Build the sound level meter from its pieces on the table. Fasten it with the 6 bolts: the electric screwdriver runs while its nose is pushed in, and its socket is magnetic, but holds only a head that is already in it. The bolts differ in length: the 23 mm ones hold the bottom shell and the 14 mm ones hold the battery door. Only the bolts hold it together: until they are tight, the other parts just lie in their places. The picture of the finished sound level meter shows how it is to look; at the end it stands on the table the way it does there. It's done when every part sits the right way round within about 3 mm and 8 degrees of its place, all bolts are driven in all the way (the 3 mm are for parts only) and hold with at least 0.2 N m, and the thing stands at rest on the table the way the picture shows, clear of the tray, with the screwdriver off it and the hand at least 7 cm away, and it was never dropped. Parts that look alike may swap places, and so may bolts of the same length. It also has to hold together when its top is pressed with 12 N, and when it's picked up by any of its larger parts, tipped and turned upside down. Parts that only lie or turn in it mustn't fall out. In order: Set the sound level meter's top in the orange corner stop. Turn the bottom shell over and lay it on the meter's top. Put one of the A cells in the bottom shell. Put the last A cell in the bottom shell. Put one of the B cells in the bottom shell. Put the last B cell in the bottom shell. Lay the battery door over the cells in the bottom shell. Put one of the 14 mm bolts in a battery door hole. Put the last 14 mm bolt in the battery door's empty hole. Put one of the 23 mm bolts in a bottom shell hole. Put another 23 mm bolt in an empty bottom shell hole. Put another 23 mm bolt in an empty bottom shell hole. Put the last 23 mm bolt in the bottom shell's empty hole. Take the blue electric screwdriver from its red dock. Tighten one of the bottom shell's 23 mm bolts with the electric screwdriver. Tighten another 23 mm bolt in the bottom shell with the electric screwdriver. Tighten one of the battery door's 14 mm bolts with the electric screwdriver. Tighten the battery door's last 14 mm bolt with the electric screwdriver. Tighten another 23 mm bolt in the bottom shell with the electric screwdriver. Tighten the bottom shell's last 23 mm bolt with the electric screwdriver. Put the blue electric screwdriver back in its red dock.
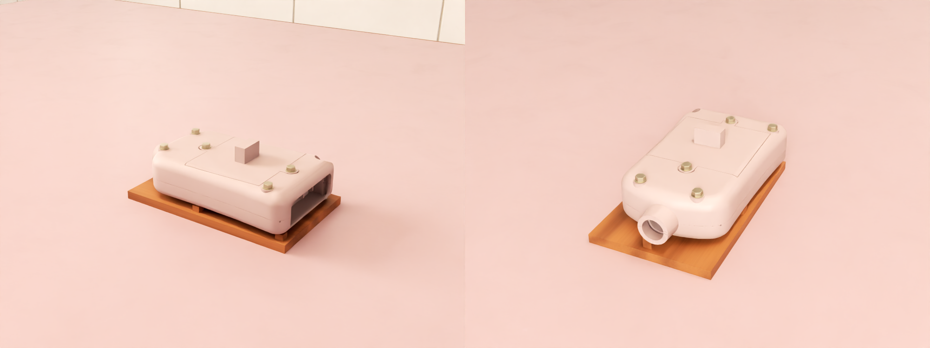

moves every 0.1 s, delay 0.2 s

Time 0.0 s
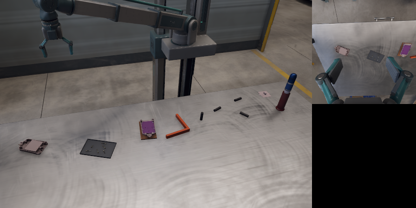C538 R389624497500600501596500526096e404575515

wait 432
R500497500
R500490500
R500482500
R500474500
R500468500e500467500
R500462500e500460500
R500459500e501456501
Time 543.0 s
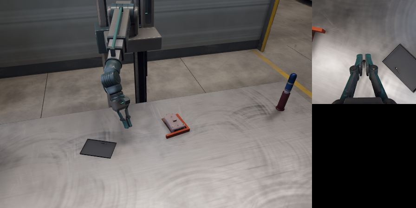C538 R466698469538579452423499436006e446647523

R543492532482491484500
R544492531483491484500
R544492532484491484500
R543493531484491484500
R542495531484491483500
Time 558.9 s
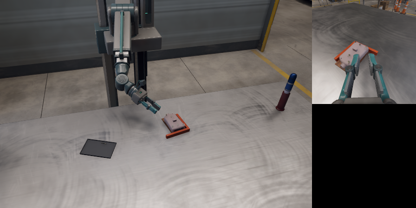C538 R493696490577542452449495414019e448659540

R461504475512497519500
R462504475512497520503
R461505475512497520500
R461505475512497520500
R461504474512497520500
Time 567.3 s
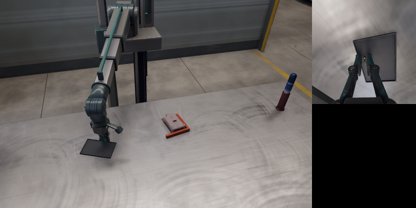C538 R436713454505599511466512407011e436652472

R500501500
R500501499502500500500
R500502499502500500500
R500504499
R500506500
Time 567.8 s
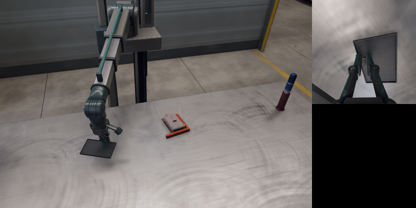C538 R436714454506599515466516407011e436652470

R500506500
R500506500
R500506499
R500505500
R500500500
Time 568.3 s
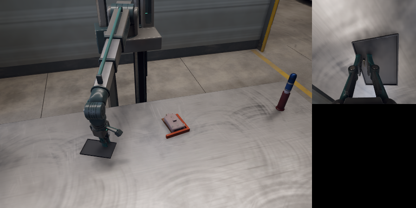C538 R436716453506599516466517408011e436654469

hold
hold
hold
hold
hold
R500500500500500500495
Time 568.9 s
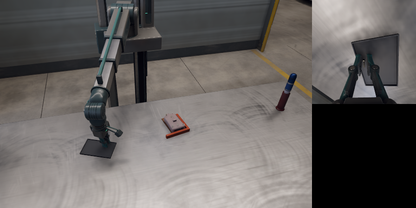C538 R436716453506599516466517408011e436654469

hold
hold
hold
hold
hold
hold
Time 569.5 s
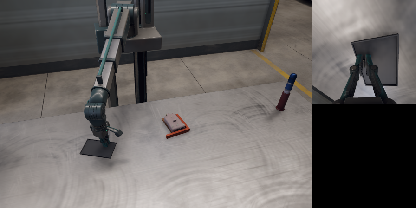C538 R436716453506599516466517408006e436654469

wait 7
R500500499
R499499497
R499499495
R499500493
R499501494500500500505
hold
hold
hold
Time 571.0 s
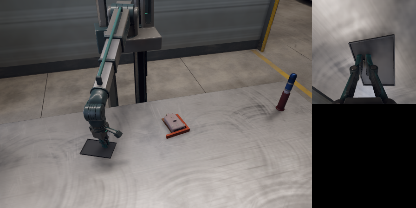C538 R436716451506599516466517408006e435654467

R500498500499500500506
R501493501497500500500
R501490501495500501504
R501489501492500503500
R501491501490500504503
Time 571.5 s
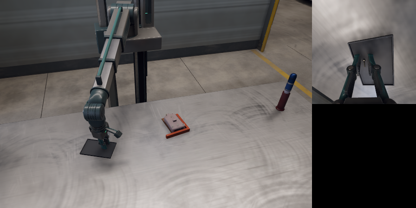C538 R436715451506599514466515407020e435653469

R502493501490500504500
R502495501492500503500
hold
hold
hold
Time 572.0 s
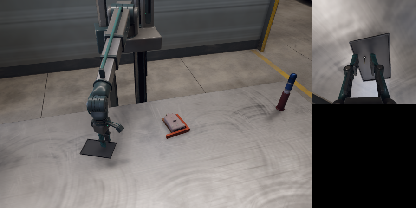C538 R437711452501600501466502406026e438649476

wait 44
R499500500500500500485
R499502500
R499504500
R499506500
R499506500
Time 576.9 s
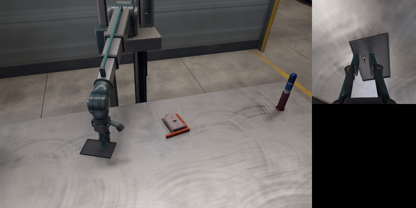C538 R436712452501600500465501406010e438650476

R500506500
R500506500
R500506500
R500506501
R500506501
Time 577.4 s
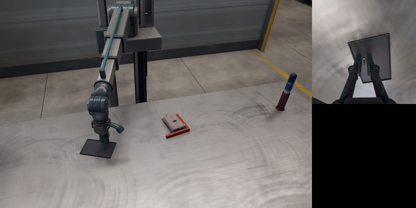C538 R436714452501600500465501406011e438652476

R500506501
R500506500
R499506499
R500500500
hold
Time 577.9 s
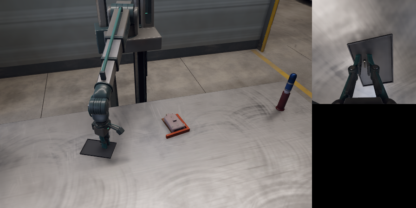C538 R436717452501600500465501406011e438654476

hold
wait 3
R500500500500500500489
hold
hold
hold
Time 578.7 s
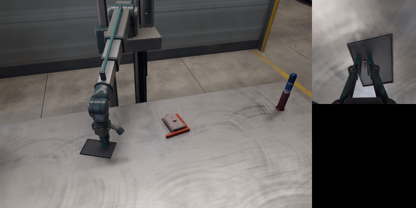C538 R436717452501600500465501406011e438654476

hold
hold
hold
hold
hold
